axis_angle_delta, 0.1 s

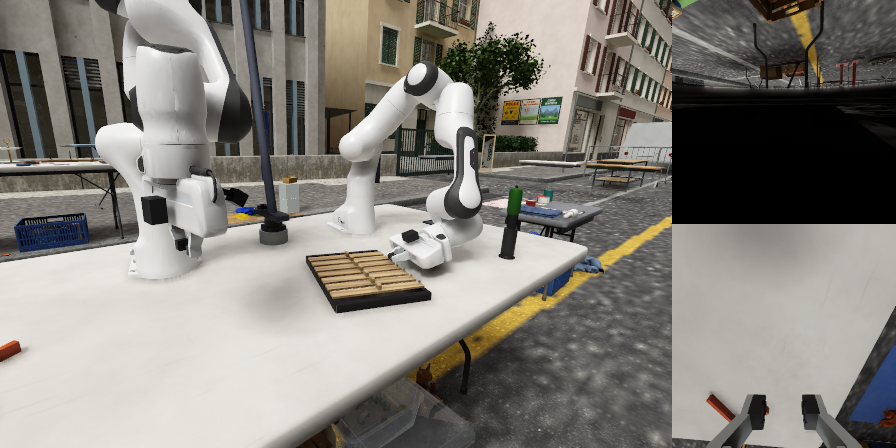R 482 -402 191, 0 0 -100, 99 17 0, 30. L 432 150 38, -35 -89 -29, 93 -36 1, 6. Camera 1008 -524 355, -76 61 -25, 62 78 2

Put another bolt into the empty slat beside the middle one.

left position: 0.0 -0.1 0.0; rotation: -0.97 -0.02 -0.25 0.1; gripper: 1.4
